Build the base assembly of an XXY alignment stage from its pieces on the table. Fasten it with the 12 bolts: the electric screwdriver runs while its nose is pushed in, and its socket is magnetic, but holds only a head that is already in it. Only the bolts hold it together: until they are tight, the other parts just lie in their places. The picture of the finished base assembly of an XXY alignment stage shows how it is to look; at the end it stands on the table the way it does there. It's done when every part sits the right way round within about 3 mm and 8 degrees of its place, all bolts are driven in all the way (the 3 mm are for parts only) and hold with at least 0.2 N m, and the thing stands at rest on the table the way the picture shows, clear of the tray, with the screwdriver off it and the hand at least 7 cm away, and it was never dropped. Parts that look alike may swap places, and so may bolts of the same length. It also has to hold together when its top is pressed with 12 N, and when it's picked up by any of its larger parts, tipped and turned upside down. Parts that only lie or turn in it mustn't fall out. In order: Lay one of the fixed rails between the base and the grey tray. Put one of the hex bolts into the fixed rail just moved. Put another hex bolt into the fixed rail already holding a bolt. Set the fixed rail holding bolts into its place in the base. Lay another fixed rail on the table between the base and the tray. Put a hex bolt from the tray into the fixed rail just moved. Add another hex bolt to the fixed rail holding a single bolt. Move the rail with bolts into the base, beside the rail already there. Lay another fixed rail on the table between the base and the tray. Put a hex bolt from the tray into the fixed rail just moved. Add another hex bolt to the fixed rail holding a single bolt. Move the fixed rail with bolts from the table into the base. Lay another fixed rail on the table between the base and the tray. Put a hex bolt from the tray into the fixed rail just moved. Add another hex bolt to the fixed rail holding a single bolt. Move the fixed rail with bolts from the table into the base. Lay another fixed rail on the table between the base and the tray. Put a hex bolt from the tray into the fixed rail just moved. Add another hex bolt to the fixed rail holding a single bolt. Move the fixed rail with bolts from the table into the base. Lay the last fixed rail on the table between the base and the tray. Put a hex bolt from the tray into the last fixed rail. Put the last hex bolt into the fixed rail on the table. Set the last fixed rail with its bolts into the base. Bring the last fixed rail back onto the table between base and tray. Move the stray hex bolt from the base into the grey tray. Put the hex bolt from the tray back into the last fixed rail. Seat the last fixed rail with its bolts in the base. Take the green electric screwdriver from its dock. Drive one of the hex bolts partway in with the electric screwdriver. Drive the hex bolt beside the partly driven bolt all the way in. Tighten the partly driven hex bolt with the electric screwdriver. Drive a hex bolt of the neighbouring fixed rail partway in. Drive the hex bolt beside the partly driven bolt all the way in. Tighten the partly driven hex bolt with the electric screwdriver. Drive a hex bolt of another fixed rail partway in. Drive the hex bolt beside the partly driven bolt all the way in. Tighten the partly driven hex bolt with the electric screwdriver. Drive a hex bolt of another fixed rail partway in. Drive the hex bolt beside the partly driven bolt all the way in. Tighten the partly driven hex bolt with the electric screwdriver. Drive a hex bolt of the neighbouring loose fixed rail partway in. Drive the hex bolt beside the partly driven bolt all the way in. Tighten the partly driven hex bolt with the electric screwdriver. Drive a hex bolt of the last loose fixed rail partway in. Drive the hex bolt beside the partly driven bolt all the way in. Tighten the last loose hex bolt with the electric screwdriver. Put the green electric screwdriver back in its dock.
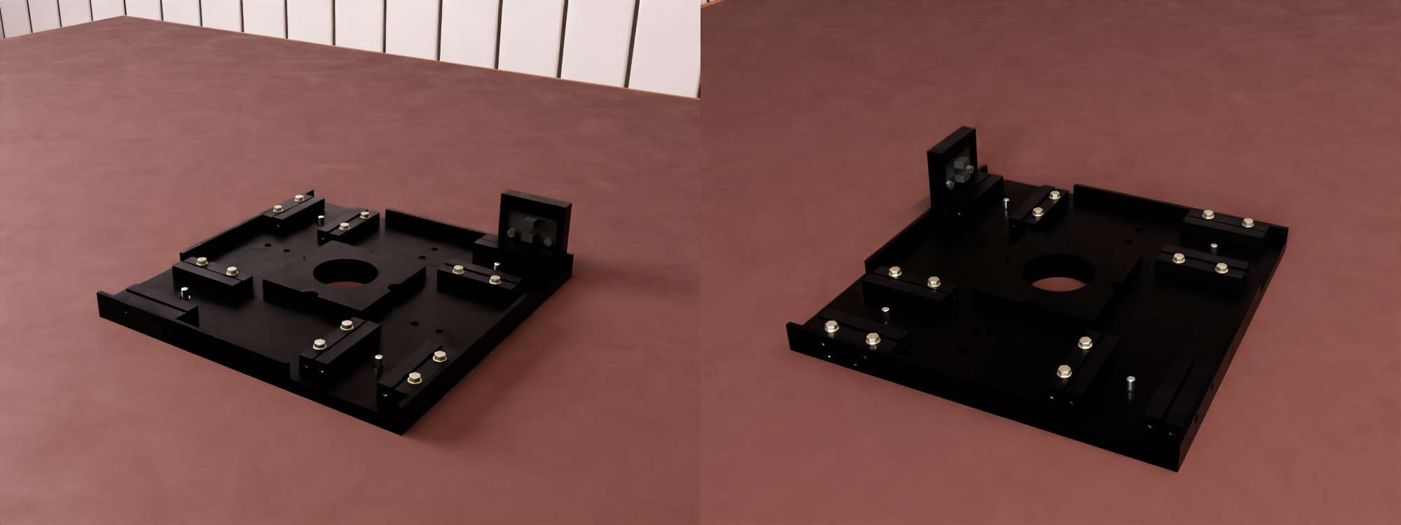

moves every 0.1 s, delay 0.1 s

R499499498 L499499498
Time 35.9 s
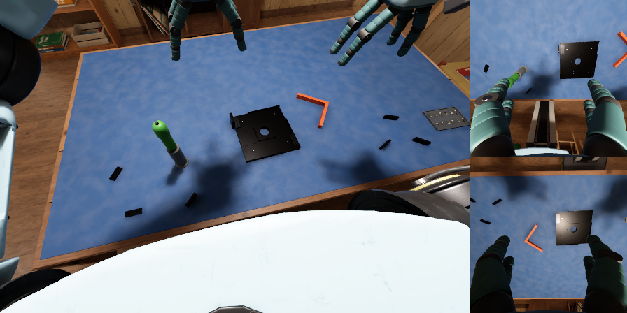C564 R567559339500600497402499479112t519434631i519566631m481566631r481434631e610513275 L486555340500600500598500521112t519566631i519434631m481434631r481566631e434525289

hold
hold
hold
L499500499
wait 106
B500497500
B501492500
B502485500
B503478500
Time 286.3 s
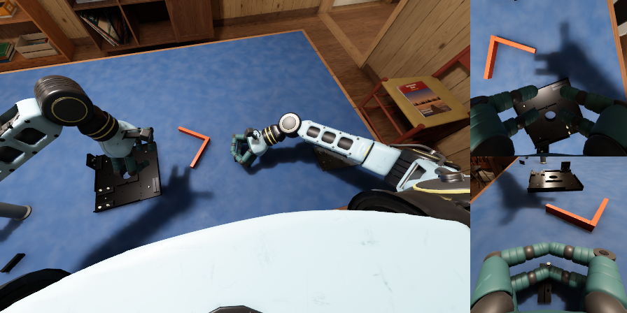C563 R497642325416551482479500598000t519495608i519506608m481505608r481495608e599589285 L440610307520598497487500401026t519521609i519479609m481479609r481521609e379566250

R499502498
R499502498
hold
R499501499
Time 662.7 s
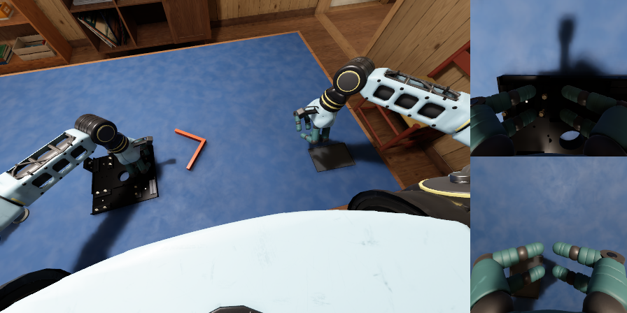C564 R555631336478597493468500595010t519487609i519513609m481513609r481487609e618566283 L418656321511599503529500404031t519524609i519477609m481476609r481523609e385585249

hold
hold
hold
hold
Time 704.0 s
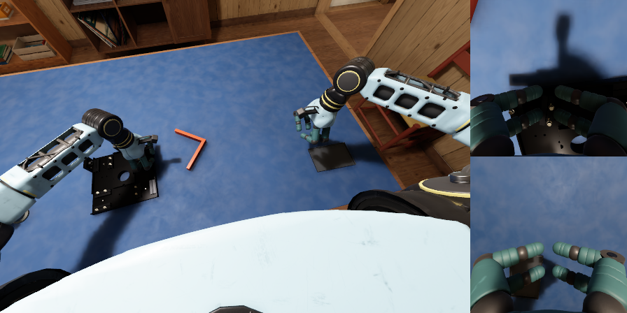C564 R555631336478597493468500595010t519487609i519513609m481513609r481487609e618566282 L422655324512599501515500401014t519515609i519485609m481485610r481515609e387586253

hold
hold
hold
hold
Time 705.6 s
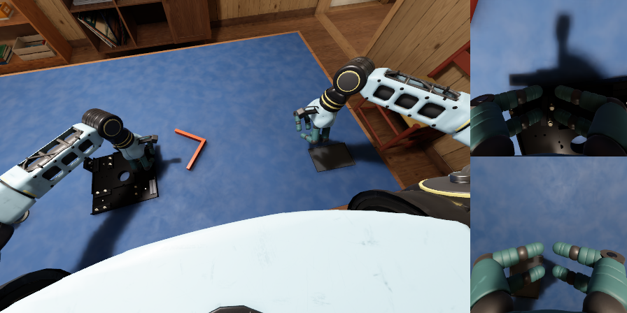C564 R555631336478597493468500595010t519487609i519513609m481513609r481487609e618566282 L422655324512599502515500401014t519515609i519485609m481485610r481515609e387586253

hold
hold
hold
hold
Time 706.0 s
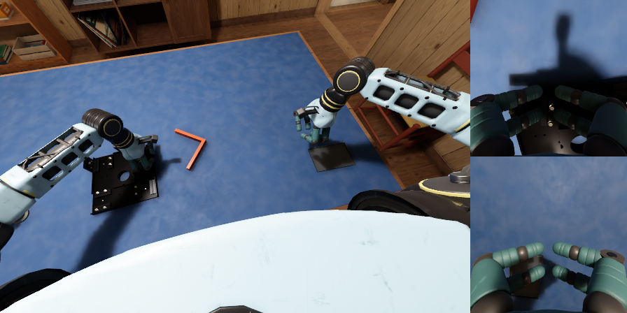C564 R555631336478597493468500595010t519487609i519513609m481513609r481487609e618566282 L422655324512599502515500401014t519515609i519485609m481485610r481515609e387586253

hold
hold
hold
hold
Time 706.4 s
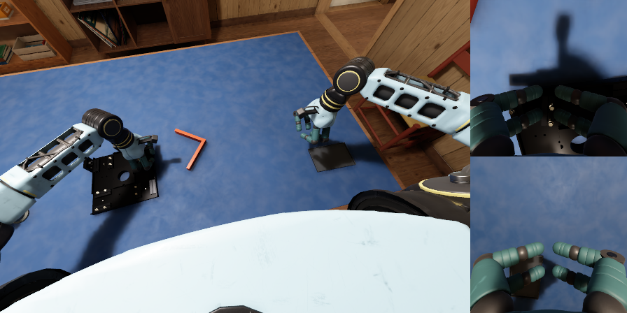C564 R555631336478597493468500595010t519487609i519513609m481513609r481487609e618566282 L422655324512599501515500401014t519515609i519485609m481485610r481515609e387586253

hold
hold
hold
hold
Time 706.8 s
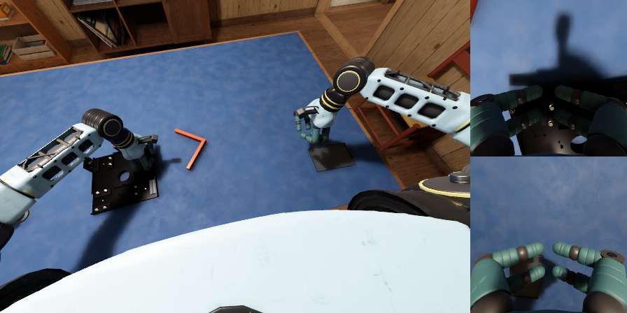C564 R555631336478597493468500595010t519487609i519513609m481513609r481487609e618566282 L422655324512599502515500401014t519515609i519485609m481485610r481515609e387586253

hold
hold
hold
hold
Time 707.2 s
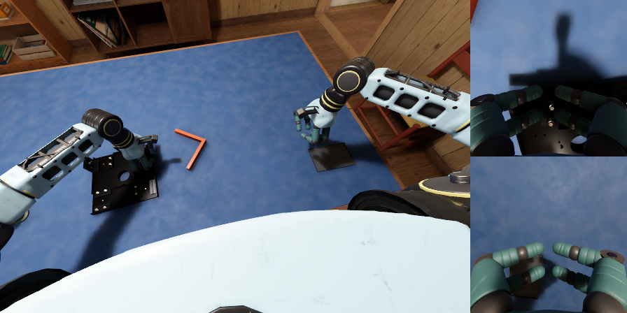C564 R555631336478597493468500595010t519487609i519513609m481513609r481487609e618566282 L422655324512599502515500401014t519515609i519485609m481485610r481515609e387586253

hold
L499499499
L499498499
L500497499
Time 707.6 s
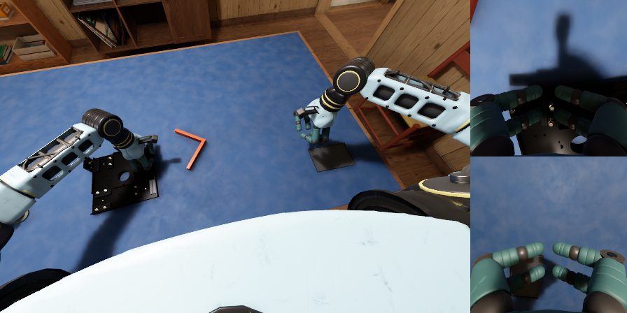C564 R555631336478597493468500595010t519487609i519513609m481513609r481487609e618566282 L422655324512599501515500401014t519515609i519485609m481485610r481515609e387586253

L500495499
L500492499
L500490499
L500487499
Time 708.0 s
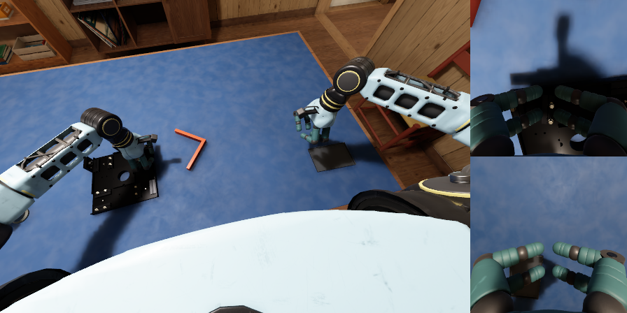C564 R555631336478597493468500595010t519487609i519513609m481513609r481487609e618566282 L422654324512599502515500401014t519515609i519485609m481485610r481515609e387586253

L499486499
L499487500
L500490500
hold
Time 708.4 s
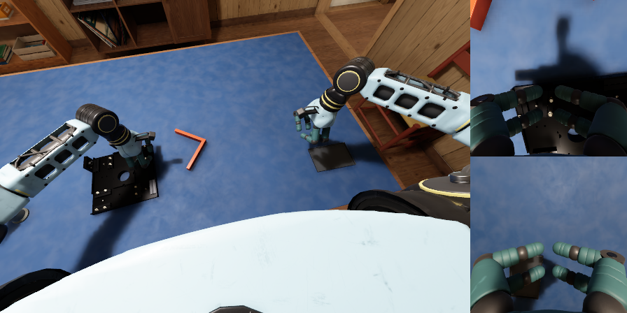C564 R555631336478597493468500595010t519487609i519513609m481513609r481487609e618566282 L422650324512599502515500401014t519515609i519485609m481485610r481515609e386584253

L500497499
hold
hold
hold
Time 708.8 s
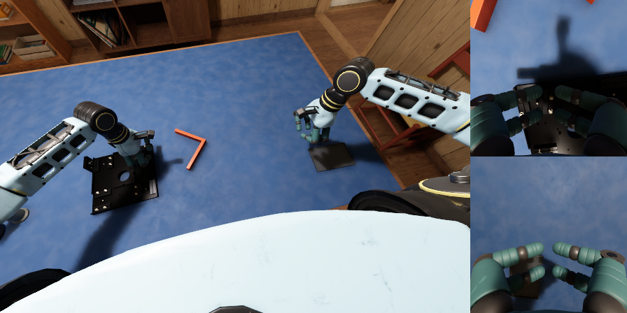C564 R555631336478597493468500595010t519487609i519513609m481513609r481487609e618566282 L422649324512599502515500401014t519515609i519485609m481485610r481515609e386584253

hold
hold
hold
hold
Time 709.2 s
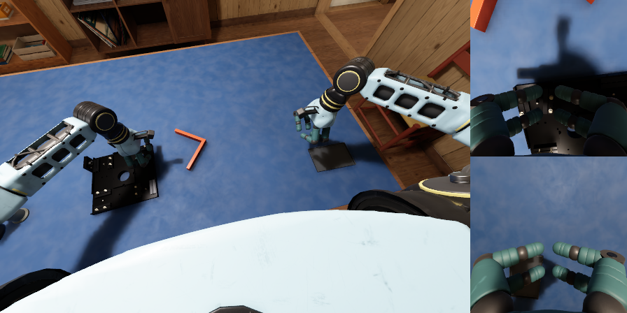C564 R555631336478597493468500595010t519487609i519513609m481513609r481487609e618566282 L422649324512599502515500401014t519515609i519485609m481485610r481515609e386584253

hold
hold
hold
hold
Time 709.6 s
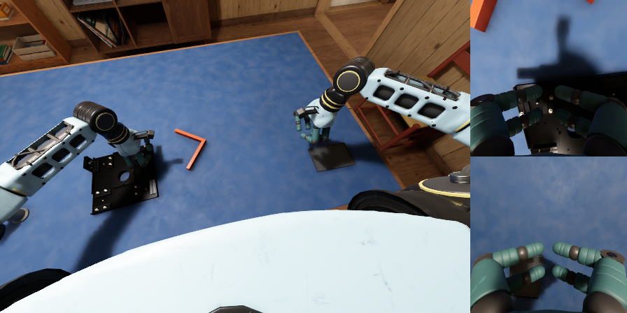C564 R555631336478597493468500595010t519487609i519513609m481513609r481487609e618566282 L422649324512599502515500401014t519515609i519485609m481485610r481515609e386584253

hold
hold
hold
hold
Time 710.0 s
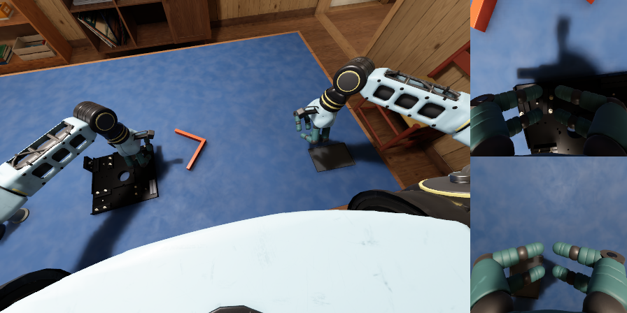C564 R555631336478597493468500595010t519487609i519513609m481513609r481487609e618566282 L422649324512599502515500401014t519515609i519485609m481485610r481515609e386584253

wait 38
L500500499t500502500i500499500m500499500r500501500
L500502499501501500500
L500504499t500501500
L500508499500502500500i500499500r500501500
L500511499500502500500
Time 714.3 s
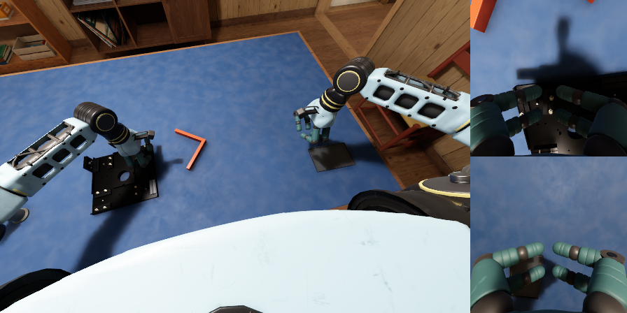C564 R555631336478597493468500595010t519487609i519513609m481513609r481487609e618566282 L422650324512599502514500401017t519517609i519484609m481484610r481516609e386585253

L501513499500502500500
L500513499
L500512499
L499510499
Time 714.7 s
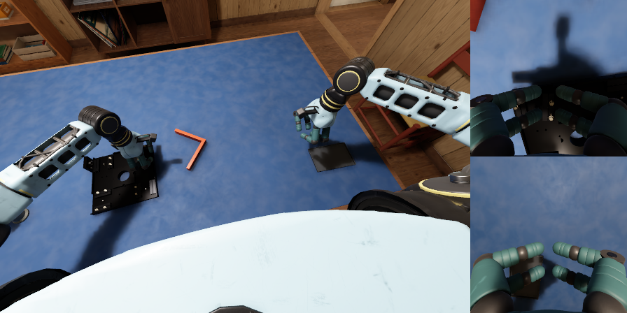C564 R555631336478597493468500595010t519487609i519513609m481513609r481487609e618566282 L422654324512599501513500401017t519517609i519483609m481484610r481517609e387586253

L500507499
L500504499
Lm500499500
hold
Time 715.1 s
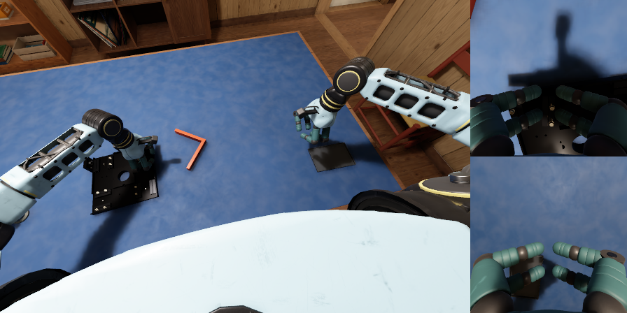C564 R555631336478597493468500595010t519487609i519513609m481513609r481487609e618566283 L422655324512599502512500401017t519516609i519483609m481484609r481517609e388587253

hold
Lt500498501i500503500m500502501r500498500
Lt500495501i500505500m500504501r500495500
Lt500495500i500505500
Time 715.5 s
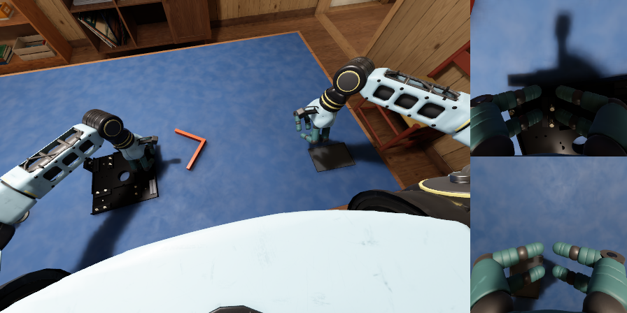C564 R555631336478597493468500595010t519487609i519513609m481513609r481487609e618566283 L422656324512599502512500401015t519515609i519484609m481485609r481516609e388587253

Lt500495500i500505500m500499500r500495500
Lt500495500i500505500r500501500
Lt500496501i500505500m500498500
L500496499t500496501i500505500
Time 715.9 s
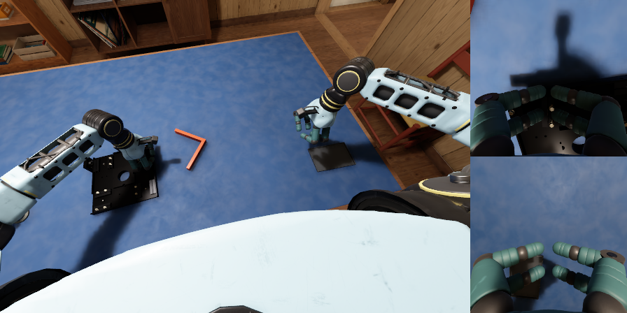C564 R555631336478597493468500595010t519487609i519513609m481513609r481487609e618566283 L422656324512599502512500401002t519508608i519490609m481486608r481513609e388587253

Lt500501500i500501499m500501500r500498499
Lt500497497i500505496m500506497r500492496
L500503499t500494495i500509493m500511494r500488493
L500503499t500493494i500511491m500512492r500488492
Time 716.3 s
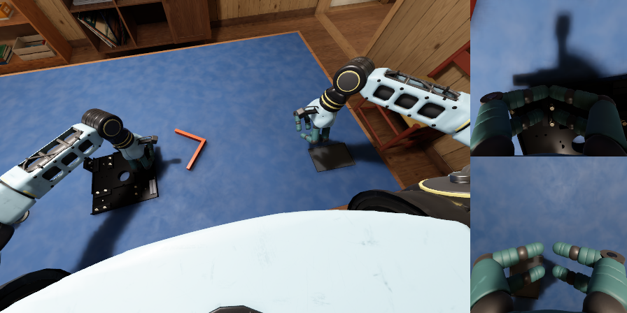C564 R555631336478597493468500595010t519487609i519513609m481513609r481487609e618566282 L422655324512599502512500401000t519506608i519494608m481487608r481511608e387586253

L500499499t500495497i500508494
L500499499t500495497i500508494r500489493
hold
Lm500511493
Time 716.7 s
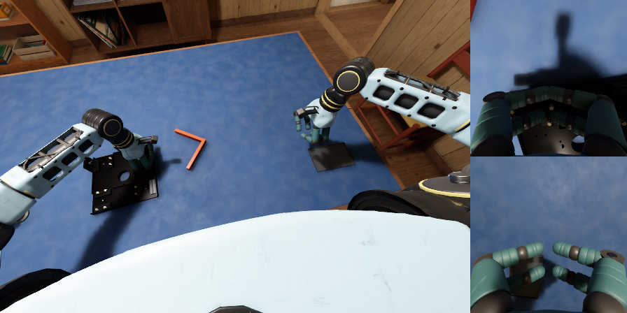C564 R555631336478597493468500595010t519487609i519513609m481513609r481487609e618566283 L422655324512599502512500401000t519504607i519497606m481491606r481506605e387586253

Lt500494496i500508494m500507497r500496498
Li500509494r500497499
Lt500494496r500496499
Li500509494m500505497
